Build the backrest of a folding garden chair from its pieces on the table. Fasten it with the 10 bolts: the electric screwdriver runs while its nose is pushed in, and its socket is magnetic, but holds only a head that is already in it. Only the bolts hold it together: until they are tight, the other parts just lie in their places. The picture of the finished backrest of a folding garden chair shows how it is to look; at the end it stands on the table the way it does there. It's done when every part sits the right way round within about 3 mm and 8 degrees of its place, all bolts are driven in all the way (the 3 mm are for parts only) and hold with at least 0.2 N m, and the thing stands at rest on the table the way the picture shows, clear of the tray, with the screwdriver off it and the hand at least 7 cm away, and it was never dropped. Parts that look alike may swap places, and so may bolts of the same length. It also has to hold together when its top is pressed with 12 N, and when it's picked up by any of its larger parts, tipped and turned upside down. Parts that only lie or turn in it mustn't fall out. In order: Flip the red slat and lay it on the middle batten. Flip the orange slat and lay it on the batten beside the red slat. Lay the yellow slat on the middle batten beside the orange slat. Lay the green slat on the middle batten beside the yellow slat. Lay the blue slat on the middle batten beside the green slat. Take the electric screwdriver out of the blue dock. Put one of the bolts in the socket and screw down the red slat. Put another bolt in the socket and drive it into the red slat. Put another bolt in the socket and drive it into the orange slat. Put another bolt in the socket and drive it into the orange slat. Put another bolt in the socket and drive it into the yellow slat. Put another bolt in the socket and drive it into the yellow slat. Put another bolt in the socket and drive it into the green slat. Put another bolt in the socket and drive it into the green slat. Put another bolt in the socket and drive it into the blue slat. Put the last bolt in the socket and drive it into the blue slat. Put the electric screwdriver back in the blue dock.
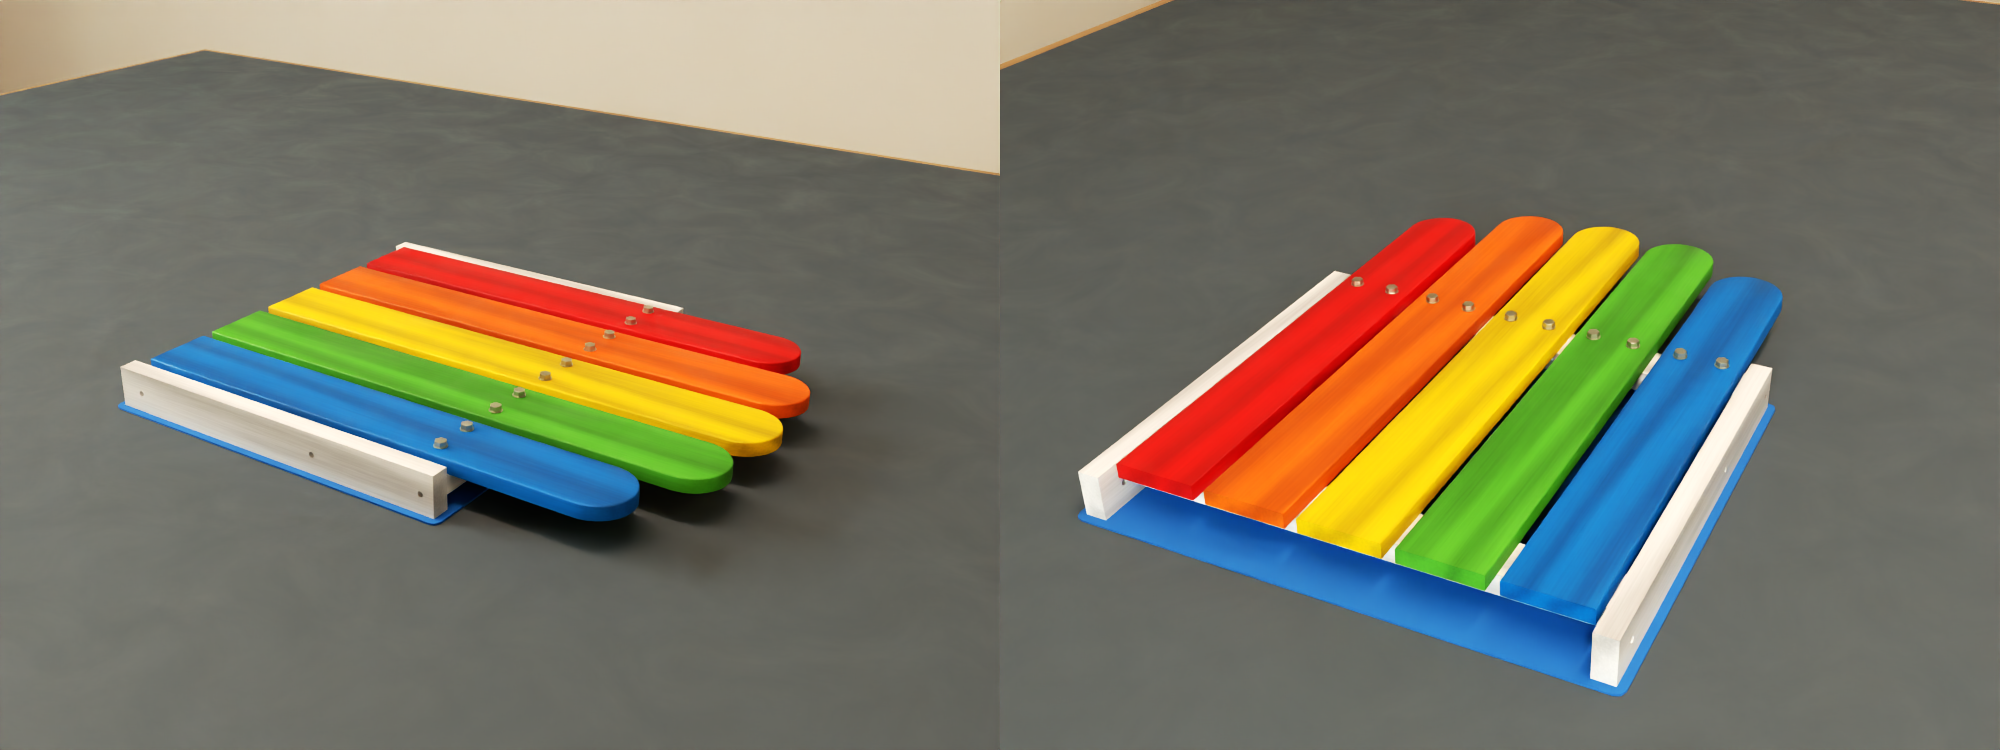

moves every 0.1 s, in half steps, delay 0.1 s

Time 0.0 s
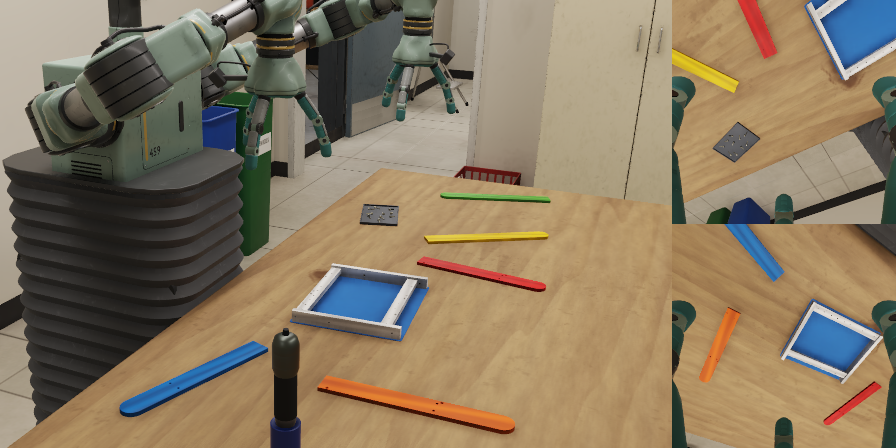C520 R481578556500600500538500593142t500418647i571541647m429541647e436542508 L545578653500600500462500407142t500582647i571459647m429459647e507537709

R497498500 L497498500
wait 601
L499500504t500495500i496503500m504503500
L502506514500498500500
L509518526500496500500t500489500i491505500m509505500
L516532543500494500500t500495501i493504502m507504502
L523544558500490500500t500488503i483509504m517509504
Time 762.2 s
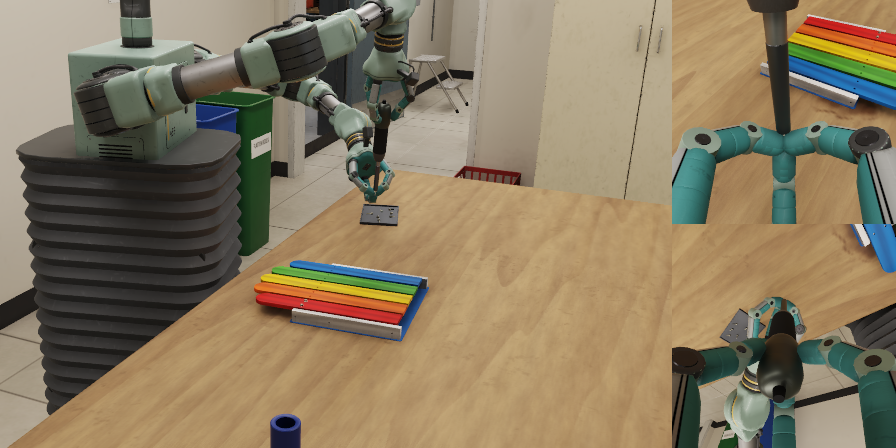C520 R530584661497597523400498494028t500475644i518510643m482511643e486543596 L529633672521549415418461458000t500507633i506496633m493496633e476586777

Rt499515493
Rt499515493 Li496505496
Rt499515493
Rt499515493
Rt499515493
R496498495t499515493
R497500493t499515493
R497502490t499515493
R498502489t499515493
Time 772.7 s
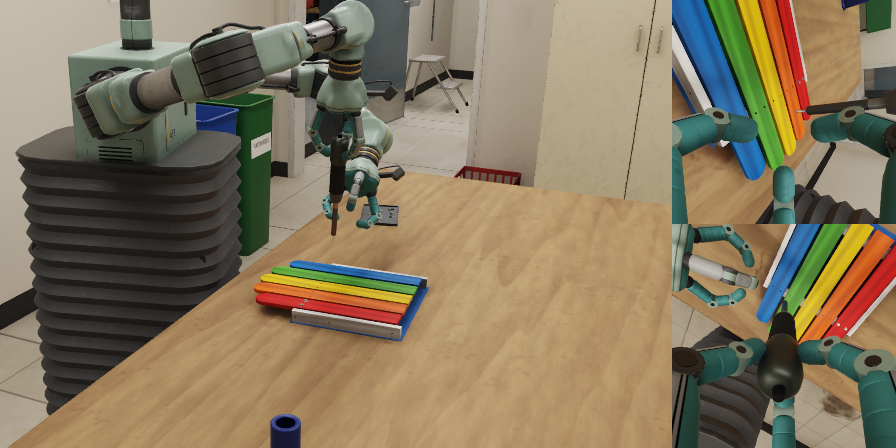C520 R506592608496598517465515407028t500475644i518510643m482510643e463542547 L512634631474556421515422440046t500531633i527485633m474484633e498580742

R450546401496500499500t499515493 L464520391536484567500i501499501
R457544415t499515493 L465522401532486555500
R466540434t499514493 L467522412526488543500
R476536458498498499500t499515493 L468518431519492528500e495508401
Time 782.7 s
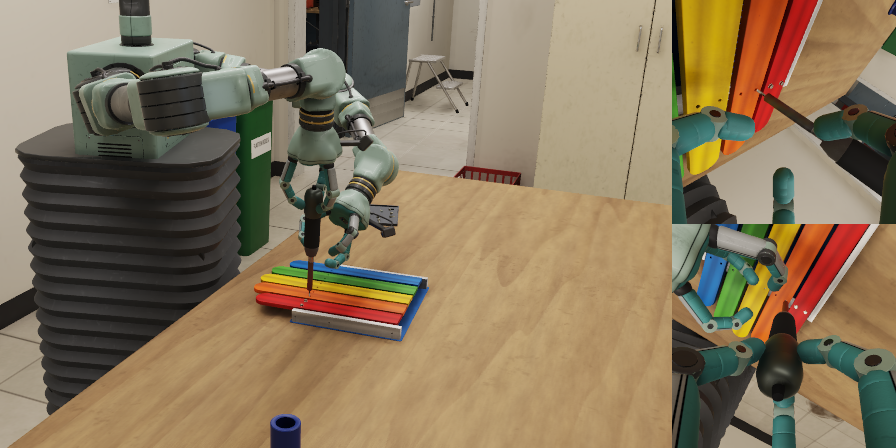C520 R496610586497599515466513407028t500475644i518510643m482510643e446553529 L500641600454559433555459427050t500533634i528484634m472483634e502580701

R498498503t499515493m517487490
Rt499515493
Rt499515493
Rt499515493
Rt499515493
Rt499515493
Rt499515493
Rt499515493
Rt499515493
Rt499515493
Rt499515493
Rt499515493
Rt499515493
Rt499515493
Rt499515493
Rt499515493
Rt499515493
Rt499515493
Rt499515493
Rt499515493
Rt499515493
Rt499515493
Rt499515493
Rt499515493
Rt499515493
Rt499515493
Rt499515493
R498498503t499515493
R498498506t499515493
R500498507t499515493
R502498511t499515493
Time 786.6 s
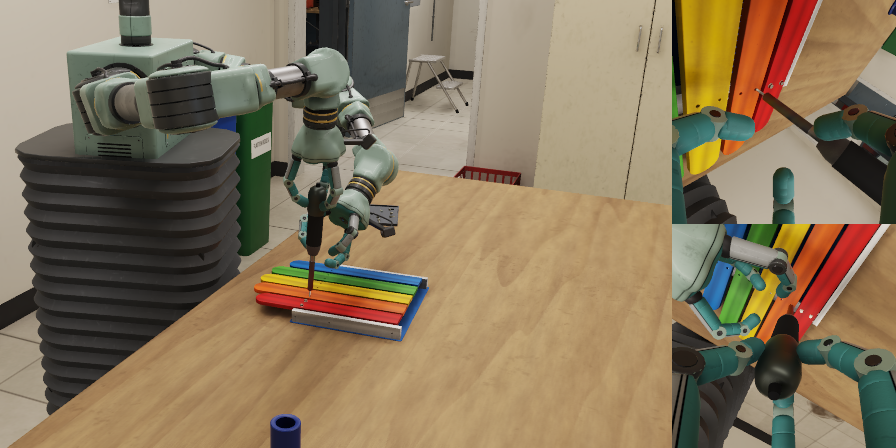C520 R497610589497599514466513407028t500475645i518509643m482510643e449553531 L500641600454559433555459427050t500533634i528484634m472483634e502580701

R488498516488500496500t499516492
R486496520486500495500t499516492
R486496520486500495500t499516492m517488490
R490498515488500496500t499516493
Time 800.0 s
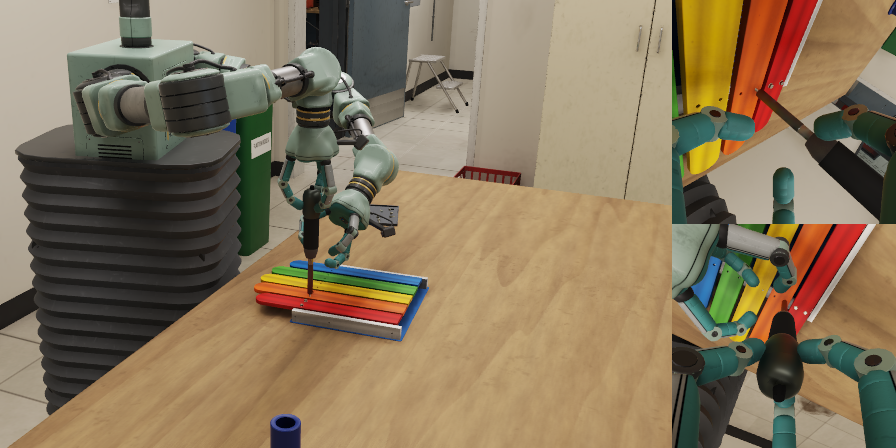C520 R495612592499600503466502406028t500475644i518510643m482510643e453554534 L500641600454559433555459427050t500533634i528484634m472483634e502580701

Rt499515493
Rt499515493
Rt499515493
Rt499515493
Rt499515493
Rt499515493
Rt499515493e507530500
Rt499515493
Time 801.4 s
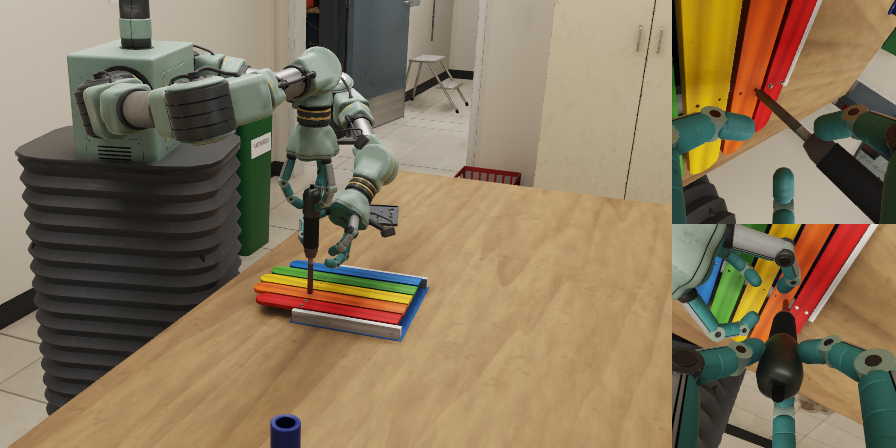C520 R495612592498600502466501406028t500475644i518510643m482510643e454557535 L500641600454559433555459427050t500533634i528484634m472483634e502581701

Rt499515493
Rt499515493
Rt499515493i486493493
Rt499515493
Rt499515493
Rt499515493
Rt499515493
Rt499515493
Rt499515493
Rt499515493
Rt499515493
Rt499515493
Rt499515493
Rt499515493
Rt499515493
Rt499515493
Rt499515493
Rt499515493
R497498500498502499500t499515493 L494494501
R497498500497502498500t499515493 L492490497
R496500502495500497500t499515493 L489482492
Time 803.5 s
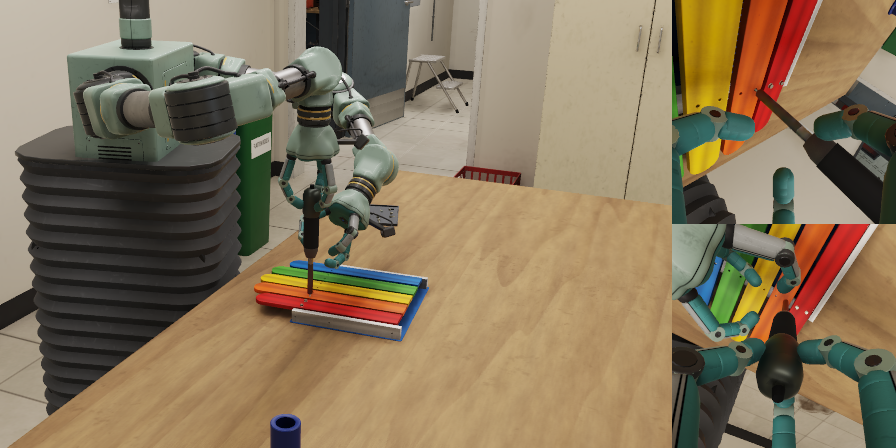C520 R495612592499600502466501406028t500475644i518510643m482510643e454557535 L499641600454559433555459427050t500533634i528484634m472483634e502580701

R496502502495500497500t499515493 L486476485
R496504502495500497500t499515494 L484470484
R499508502t499515494 L484470484
R499510502t499515494 L484472484
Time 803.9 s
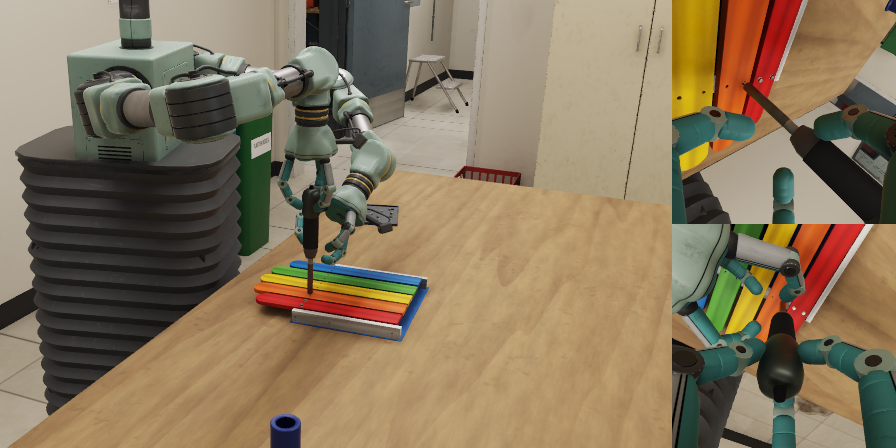C520 R494612592501600499466499406028t500475644i518510643m482510643e454557535 L497637597454559433555460427050t500533634i528484634m472483634e502577699

R499512502t499515494 L484478484
R499510502t499515494 L484486484
R499510502t499515494m516487490 L486492485
Rt499515494 L490496490
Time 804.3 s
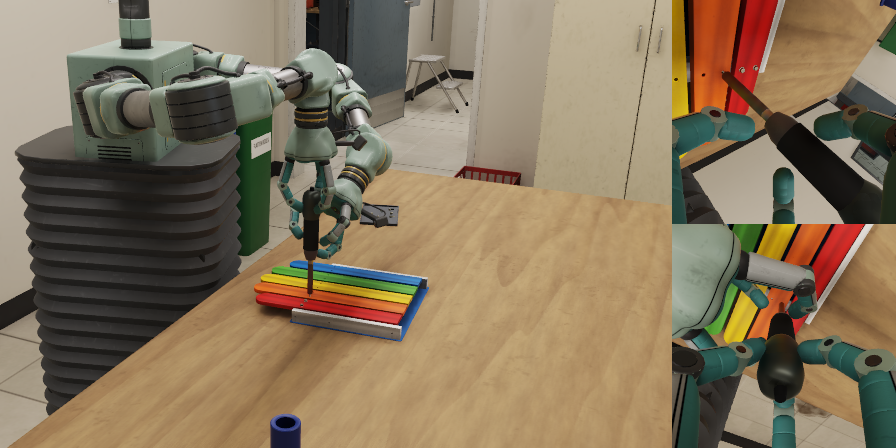C520 R495613592501600499466499406028t500475644i518510643m482510643e455557535 L495634594454559433555459427050t500533634i528484634m472483634e502575697

Rt499515494 L493498493
Rt499515494
R497508500t499515494
Rt499515494
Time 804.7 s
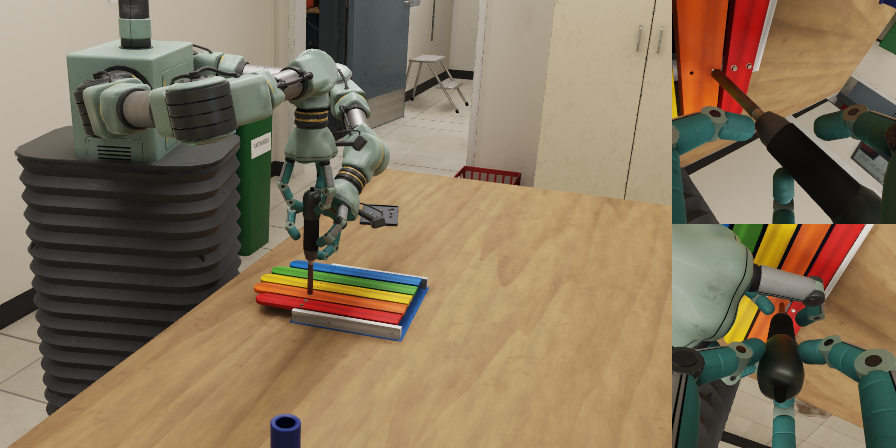C520 R495613592501600499466499406028t500475644i518510643m482510643e455557535 L494634593454559433555459427050t500533634i528484634m472483634e501576696

Rt499515494 Lt500494499i496502499m504503499
R497508500t499515494
Rt499515494 Lt500496499
Rt499515494 Lt500499499i497501499m502501499
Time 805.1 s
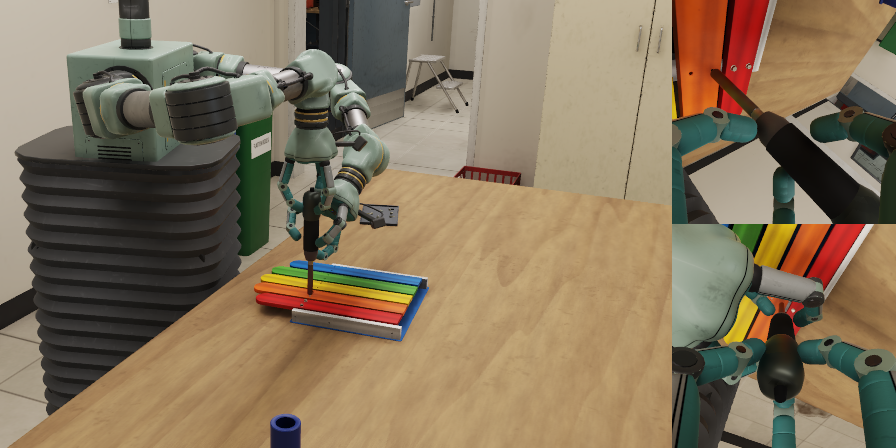C520 R495613592501600499466499406028t500475644i518510643m482510643e455557535 L494634593454559433555459427042t500528633i526485633m475486633e501576696

Rt499515494 Lt500494499i495503499m505503499
R496508502t499515494 Lt500493500m505503500
Rt499515494 Lt500499500i500501500
R497508500t499514494 Lt500500499i498502499m501500500
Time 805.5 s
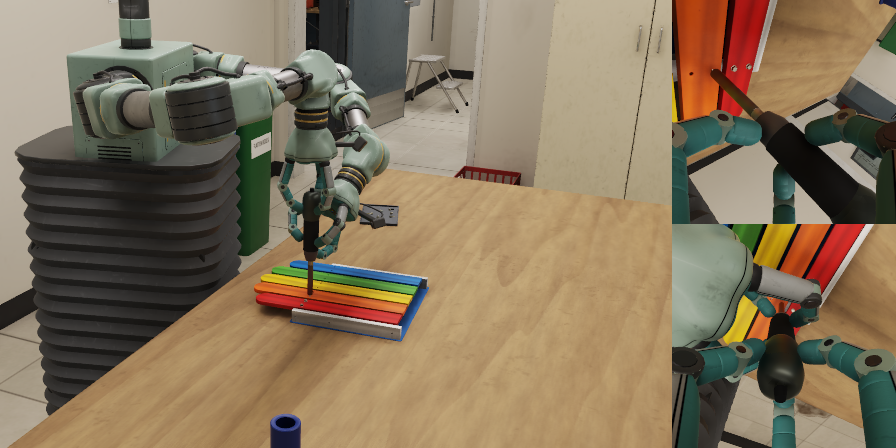C520 R494613592501600499466499406028t500475644i518510643m482510643e455558535 L494634593454559433555459427035t500525634i523486633m479488633e501576696

Rt499514494 Lt500495496i491506494m507504495
Rt499514494 Lt500488493i484510489m513508490
Rt499514494 Lt500486492i481511487m515509488
Rt499515494 Li482511488m514508490
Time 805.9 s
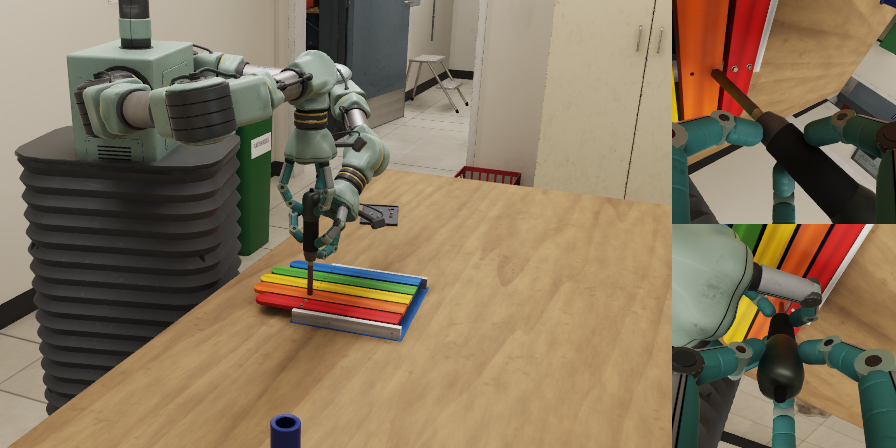C520 R495613592501600499466499406028t500475644i518510643m482510643e454558535 L494634593454559433555460427032t500525632i522487632m481489631e501576696

Rt499515494 L499494502t500488493i482511489
Rt499515494 Lm513508491
Rt499515494i486492493 Li483511489
R499508502t499515494 Lt500489494
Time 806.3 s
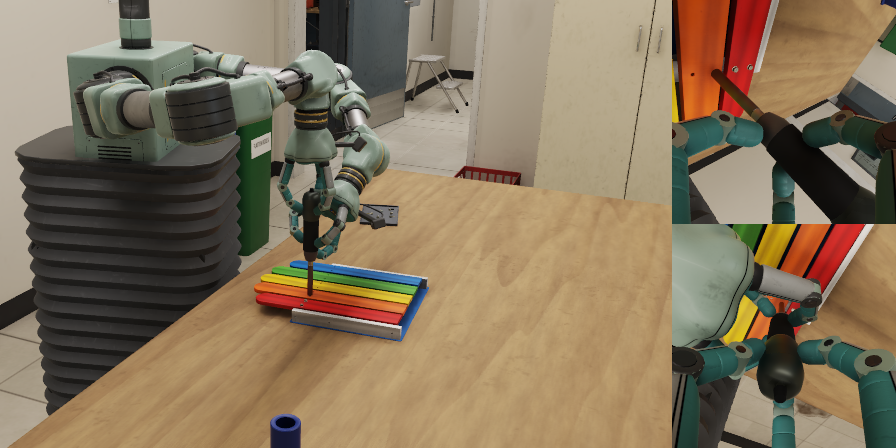C520 R495613592501600499466499406028t500475644i518510643m482510643e454558535 L494634593454559434555460427032t500524632i522487632m481489631e501575695

Rt499515494 L497496500i484510490m512508492
R497508500t499515494
R497510500t499515494 L497496500t500490494
Rt499515494
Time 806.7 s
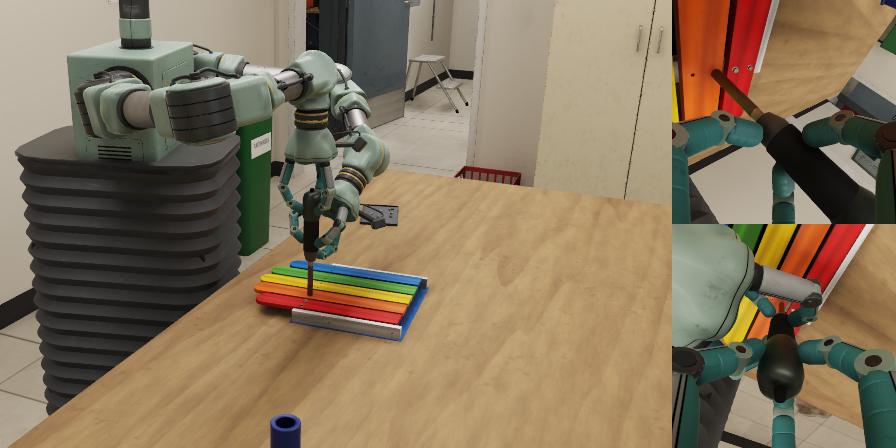C520 R495613592501600499466499406028t500475644i518510643m482510643e454558535 L494634593454559434555460427032t500524632i522487632m481489631e501575695

Rt499515494
Rt499515494 Lm511507493
Rt499515494 L496496502
Rt499514494 Li485510490
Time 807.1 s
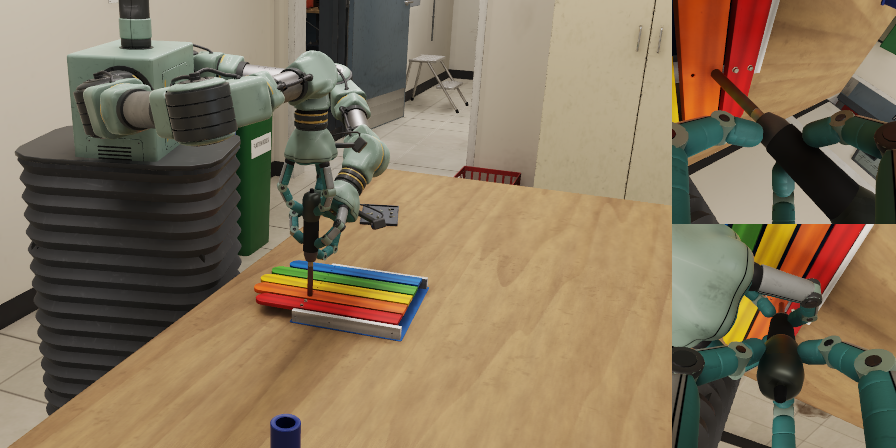C520 R495614592501600499466499406028t500475644i518510643m482510643e454558535 L494634592454559434555460427032t500524632i522487632m481489631e501576695

Rt499514494m516488490 L497498500
Rt499515494
R497510500t499515494
Rt499514494
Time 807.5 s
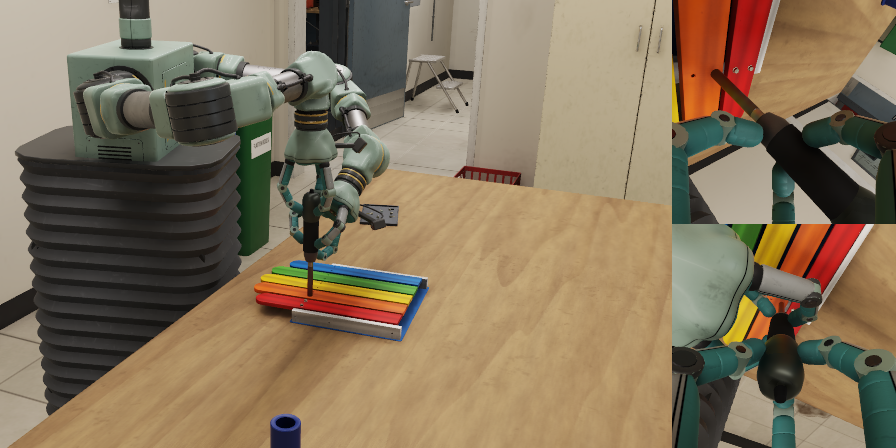C520 R495614592501600499466499406028t500475644i518510643m482510643e454558535 L494634592454559434555460427032t500524632i522487632m481489631e501576695

Rt499514494
Rt499514494m514485491 L497496500t500491495i488510492m511508492
Rt499514494i483495492 Li489510493
R499508502t499514494
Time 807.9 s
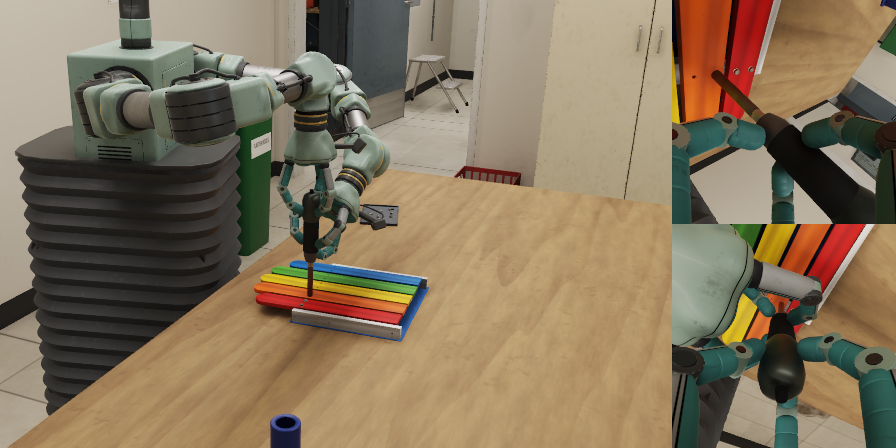C520 R494614592501600499466499406028t500475644i520509643m484512642e454558534 L494635593454559434555460427030t500524632i520488631m481488632e501576695

Rt499514494 Lt500491495i489508494
Rt499514494m514485491 L496498499499500502500m510509493
Rt499514494
Rt499514494i484494493 Lt500492495i489507495m509509493
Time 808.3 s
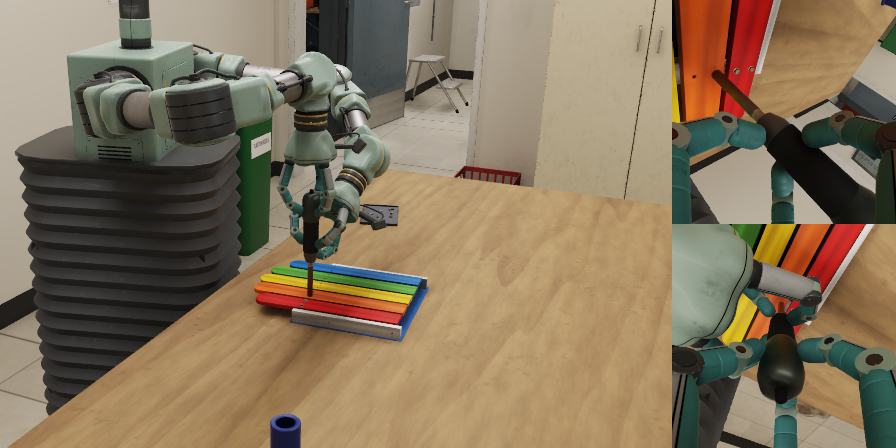C520 R494614592501600499466499406028t500475644i519509643m483512642e454558534 L494635593454559434555460426030t500524632i520488631m482488632e501576695

R499508502t499514494i484495493
Rt499514494m513484491 Li490507495
Rt499514494
Rt499514494
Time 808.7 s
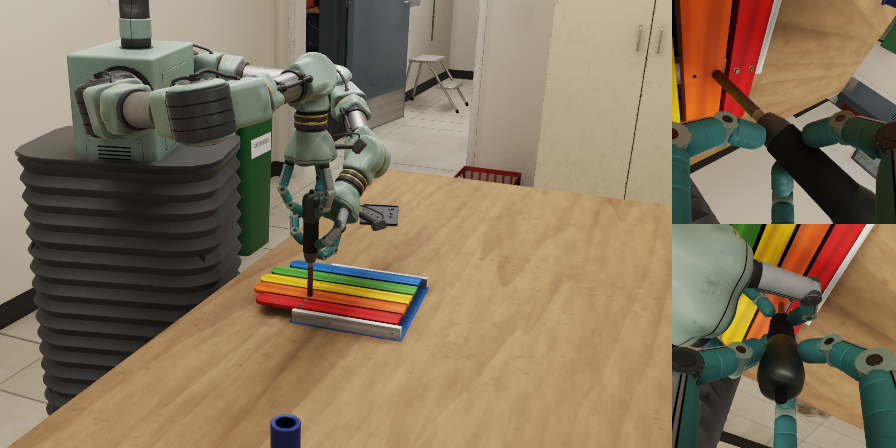C520 R494614592501600499466499406028t500475644i519510643m483511642e454558534 L494635593454559434555460426030t500524632i521488631m482488632e501576695

Rt499514494 L497498500
R499508502t499514494
Rt499514494 Lm508510493
Rt499514494
Rt499514494 Li490506496
Rt499514494i484495492
Rt499514494m513484491
hold
Ri484495493 Lm508511493
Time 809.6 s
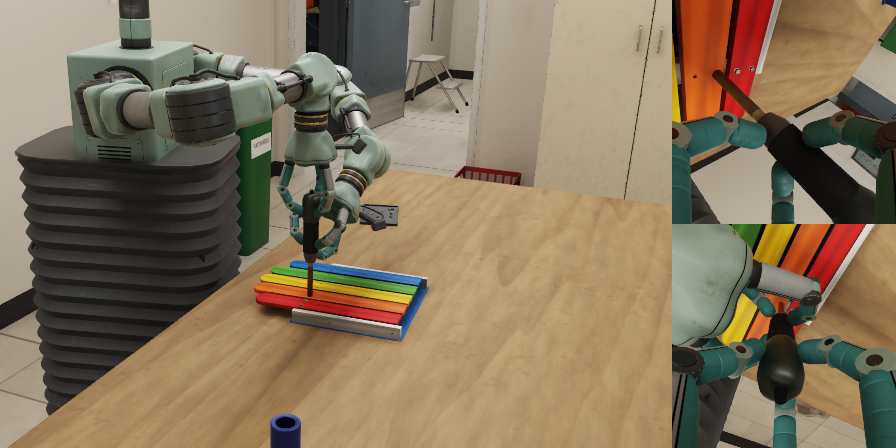C520 R495614592501600499466499406028t500475644i518510643m482511642e454558534 L494635593454559434555460426030t500524632i520489631m482488631e501576695

Li490505496
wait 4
Rm513483491 Lt500492496i492504497m507509494
Lt500497498i496502499m503504498
R498506503 L497498500t500501500i501500500m499500500
L499500502t500502500i502499500m498499500
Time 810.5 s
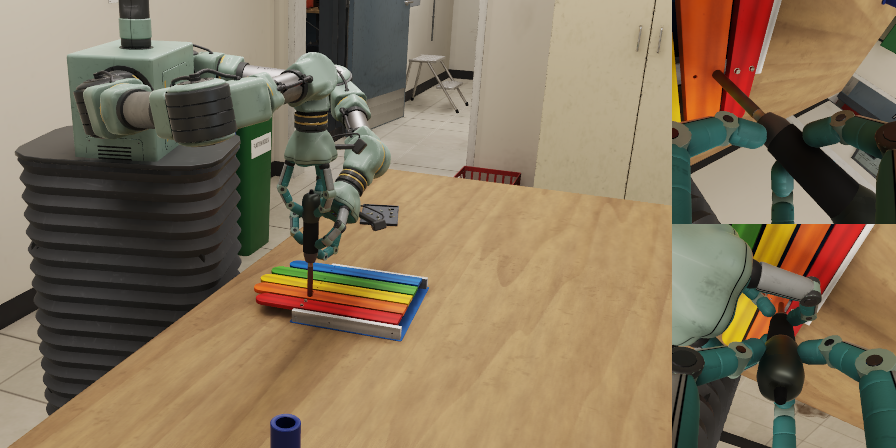C520 R494614592501600499466499406028t500475644i517510642m481510642e454558534 L494635593454559434554460426031t500525632i521489631m481487632e501576695

R498504503m514485491 L500506503t500500499i500499500m500501500
R499504502m515485491 L499514502t500501500i501499500m498500500
R499502502t499515494m516486491 L497524500t500502500i502499500m498500500
Rt499515494 L497530498t500508503i510494508m488495506
